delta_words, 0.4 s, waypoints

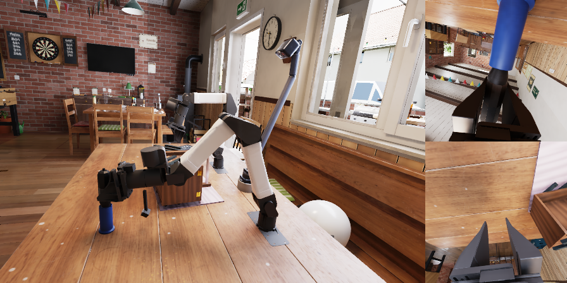R -175 319 1245, -32 94 -12, 36 0 -93, 38. L -318 360 638, -98 17 -4, 4 0 -100, 34. Camera 483, 2 24 97, 100 -7 0

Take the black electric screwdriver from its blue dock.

R away 2 tipaway 0 close 24 L close 10
